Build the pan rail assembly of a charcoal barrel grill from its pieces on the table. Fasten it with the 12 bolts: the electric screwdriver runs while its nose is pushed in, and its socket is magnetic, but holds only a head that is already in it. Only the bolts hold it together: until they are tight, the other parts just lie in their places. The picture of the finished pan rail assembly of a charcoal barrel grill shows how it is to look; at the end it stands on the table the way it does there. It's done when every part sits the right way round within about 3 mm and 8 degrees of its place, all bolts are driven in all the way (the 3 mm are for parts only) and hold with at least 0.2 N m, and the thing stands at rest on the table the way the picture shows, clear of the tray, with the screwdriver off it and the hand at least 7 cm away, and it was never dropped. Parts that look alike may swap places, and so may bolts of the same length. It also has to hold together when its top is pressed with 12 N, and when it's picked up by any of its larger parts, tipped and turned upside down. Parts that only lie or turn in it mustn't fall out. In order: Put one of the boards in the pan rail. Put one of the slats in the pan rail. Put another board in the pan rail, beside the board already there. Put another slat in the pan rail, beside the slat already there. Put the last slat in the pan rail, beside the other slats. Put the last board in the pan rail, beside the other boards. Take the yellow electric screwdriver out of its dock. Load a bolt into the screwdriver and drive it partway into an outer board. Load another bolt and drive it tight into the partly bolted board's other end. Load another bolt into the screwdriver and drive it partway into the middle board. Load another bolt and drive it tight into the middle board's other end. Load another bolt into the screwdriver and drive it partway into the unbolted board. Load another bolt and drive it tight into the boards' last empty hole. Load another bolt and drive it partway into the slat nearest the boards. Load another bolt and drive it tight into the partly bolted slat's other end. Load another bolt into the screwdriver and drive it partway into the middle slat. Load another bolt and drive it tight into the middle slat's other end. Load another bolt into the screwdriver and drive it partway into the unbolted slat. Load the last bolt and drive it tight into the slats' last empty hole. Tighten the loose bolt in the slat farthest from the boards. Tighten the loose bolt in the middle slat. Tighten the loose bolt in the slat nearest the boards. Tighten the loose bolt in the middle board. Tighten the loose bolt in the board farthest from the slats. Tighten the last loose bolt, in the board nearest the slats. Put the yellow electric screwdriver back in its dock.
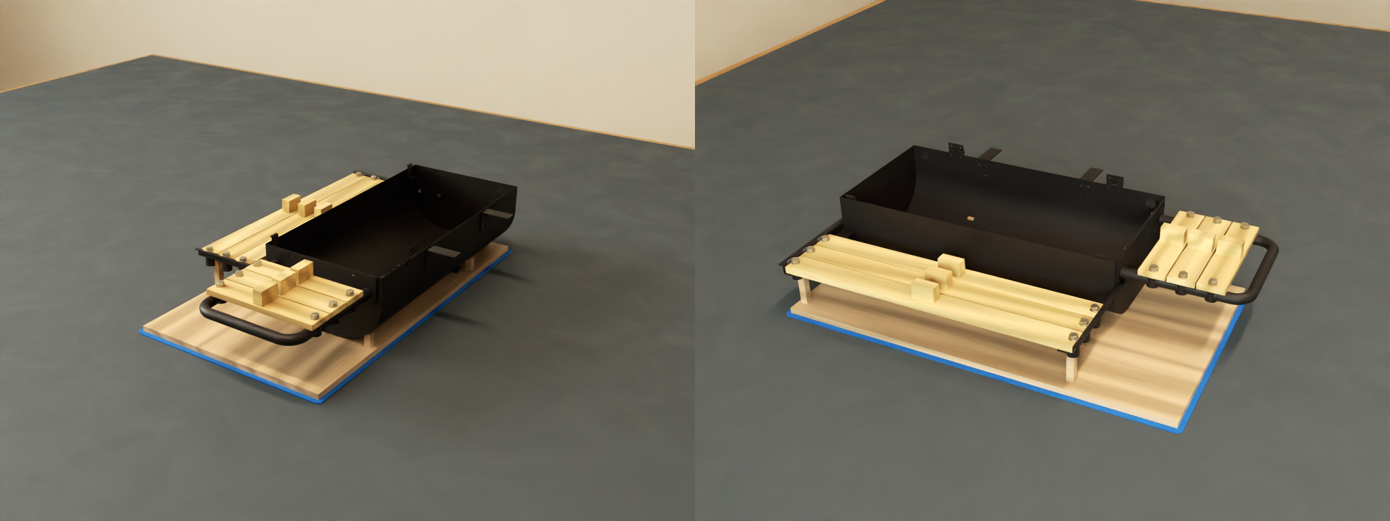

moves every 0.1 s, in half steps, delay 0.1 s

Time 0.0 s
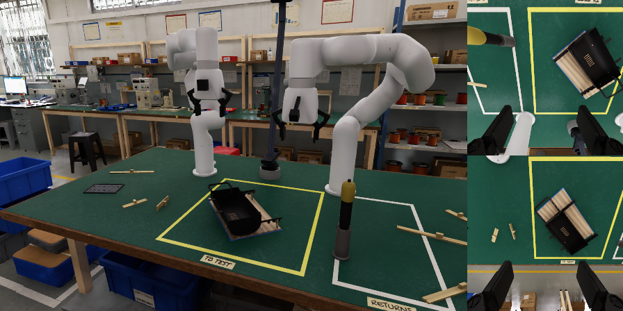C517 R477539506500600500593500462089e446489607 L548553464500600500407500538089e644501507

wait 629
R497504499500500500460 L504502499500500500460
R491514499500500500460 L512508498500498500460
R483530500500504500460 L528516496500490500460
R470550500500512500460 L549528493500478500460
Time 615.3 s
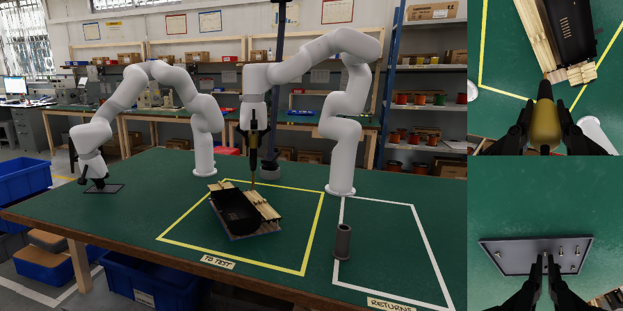C517 R346623547503597526401500512008e426504563 L516569515500600499400500504035e617488546

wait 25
R500502500
R500504500 L500500500
R500506500 L500502500
R500506500 L500502500
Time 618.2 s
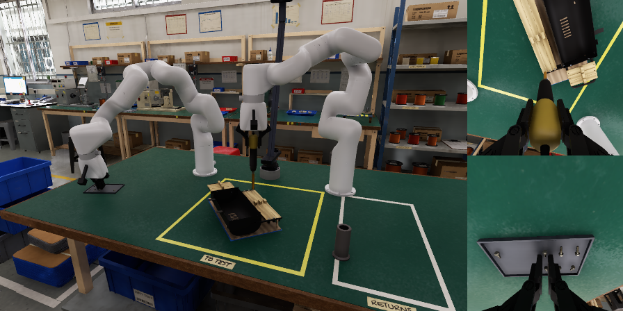C517 R346624547503597526401500512008e425505563 L516570515500600499400500504035e617488546

R500506500 L500502500
hold
R502506499500500500497 L500502500
R502504499
hold
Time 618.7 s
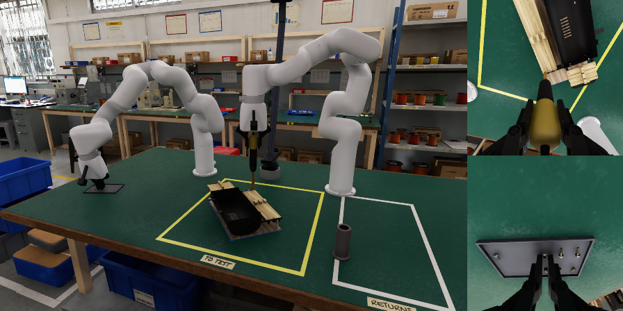C517 R345624547503597526401500512008e425505563 L516570515500600499400500504035e616488545

R502504499500500500493
R501502502
hold
L500500500
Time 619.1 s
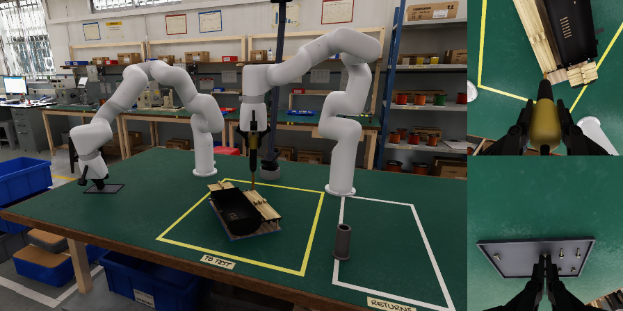C517 R346624547503597525401500512002e426505563 L516570515500600499400500504035e616488545

hold
R500504500
hold
hold
hold
R500502500
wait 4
Re486496520 Le503498486
hold
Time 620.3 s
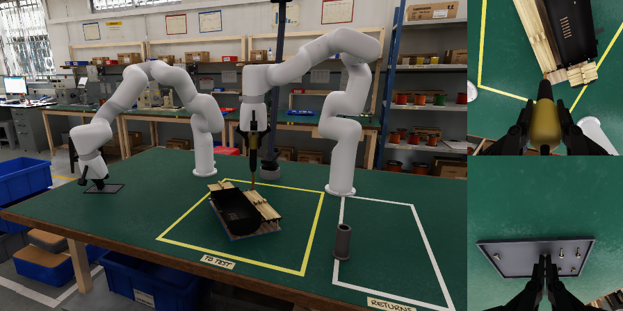C517 R346624547503597526401500512002e425504564 L516570515500600499400500504035e617488545

hold
R502502499
hold
hold
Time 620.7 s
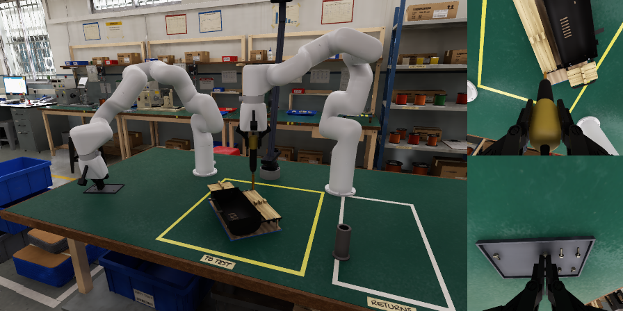C517 R346624547503597525401500512002e424504566 L516570515500600499400500504035e617488544

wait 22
R500494500 L500502500
R504484501 L500506500
R516472498 L502508499
R537468495498496501500 L502510499
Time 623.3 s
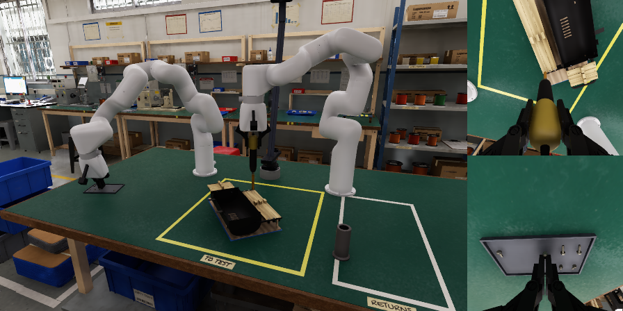C517 R347621547503597525401500512002e426502567 L516570515500600499400500504035e617488544

R567476491489488500500 L502510499
R591484487481476500500
R600490488470466500500
R601492485463456498500 L503508501
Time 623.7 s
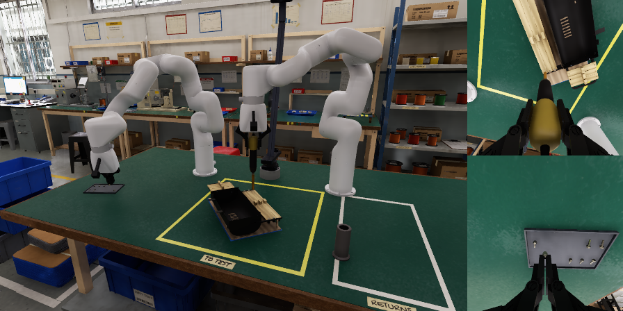C517 R363617545500599514400500497002e437493578 L516571514500600500400500504035e617488544

R598492490457454494500
R597492486456452490500
R598492488459452485500 L500508500
R598494490460452483500
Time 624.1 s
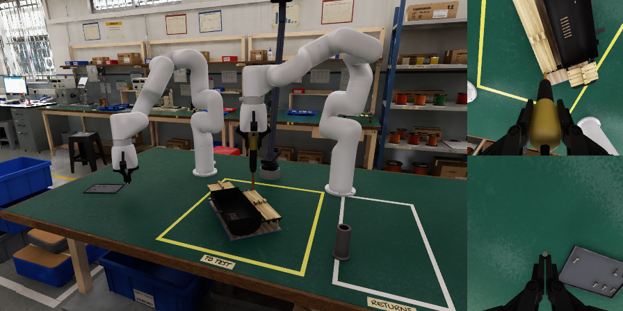C517 R384616543506599485407500463002e449488591 L516571515500600499400500504035e617488544

R598494488463452479500
R599494486464452477500
R598490484467452474500
R603490486468450469500
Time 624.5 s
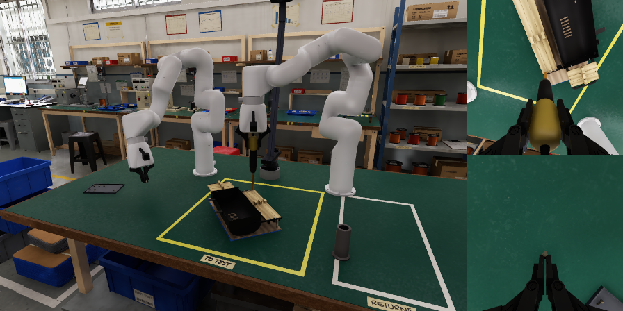C517 R407614540532589467427500431002e454488598 L516571515500600499400500504035e616488543

R600488488471450466500
R601490491472450463500
R597490493476450462500
R597492493479450459500 L503506501
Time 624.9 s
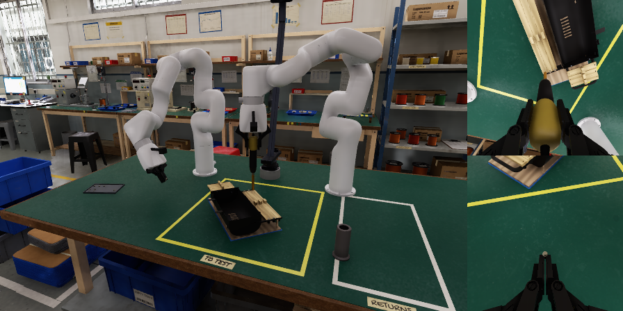C517 R427612538563571469456500410002e450488594 L516571515500600499400500504035e617488543

R595490493485452459500 L503500501
R600488494489452457500 L503492501
R598488495491458463500 L499482498
R590492496496468470500 L499472496
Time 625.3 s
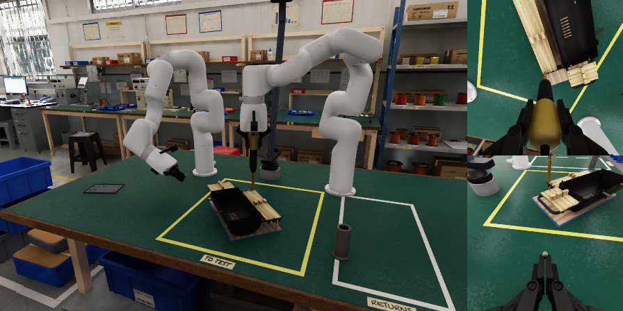C517 R444610537584552485482500402002e443491581 L516570515499600499400499504035e617488544

R580494497497478480500 L497470492
R563494497500488487500 L499482492
R542496498 L500494494
R525498498499498498500
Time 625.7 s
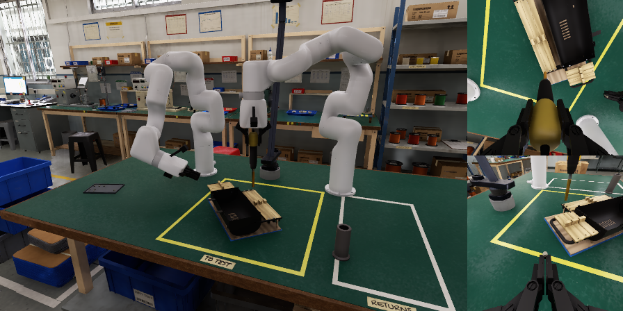C517 R458609536590542494493501400002e443492578 L516566513500600499400500504035e617488544

R513498500
hold
hold
hold
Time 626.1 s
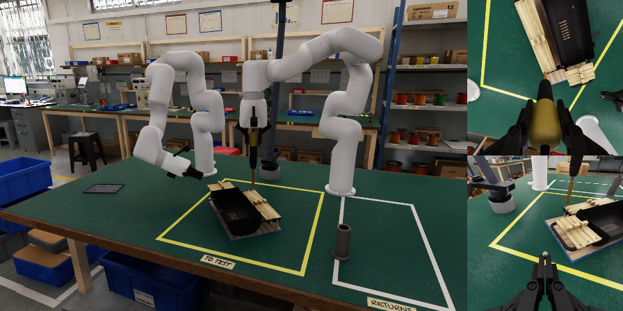C517 R460609536590542494493500400002e444491578 L516566513500600499400500504035e617488544

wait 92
L496496501
L487494505
L472492512500504500500
L454488521500512500500
L434482530500526500500
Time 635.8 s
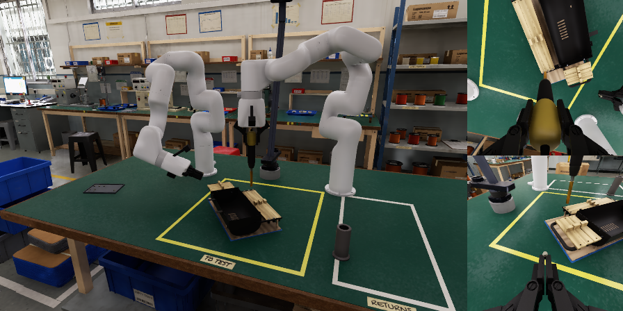C517 R459609536590542494493500400002e444491578 L510565516500600500400500507035e613488541

L420478533500540500500
L409476537500548500500
L403472539500552500500
L403470543501554502500
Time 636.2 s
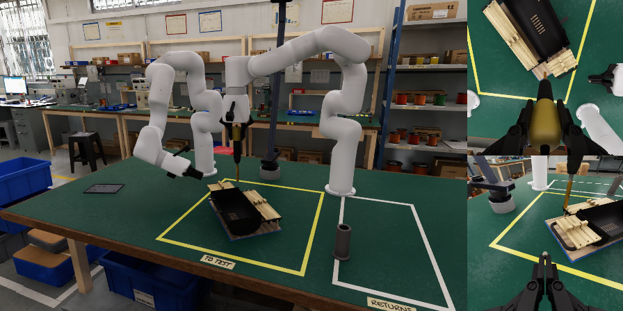C517 R460609536590543494493500400002e444491578 L496561522500600500406501533035e599488534

L401470544501556502500
L409474541501552502500
L415476537500544500500
L428476530501534502500
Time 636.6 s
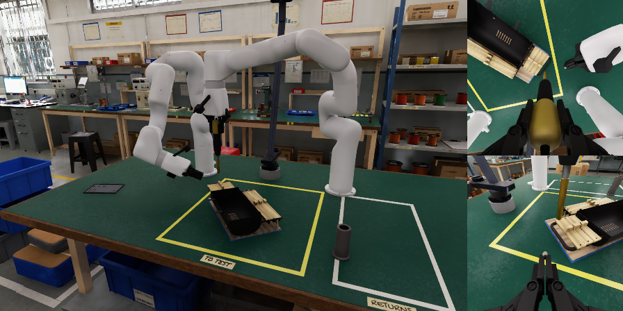C517 R460609536590543494493500400002e444491578 L474556531500600500427500568035e581494528

L440480528501522502500
L457486517501512502500
L471490515
L483494506
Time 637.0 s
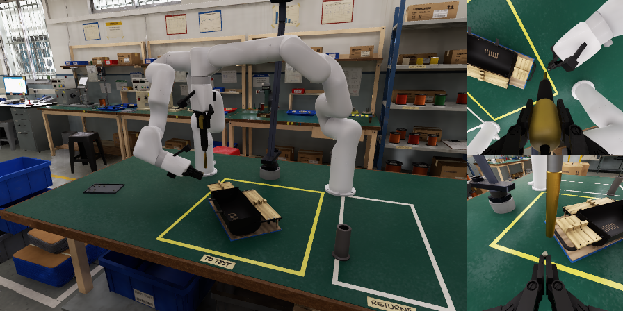C517 R460609536590542494493500400002e444491578 L465553535500600500435500576035e570500527

L492494503
hold
hold
hold
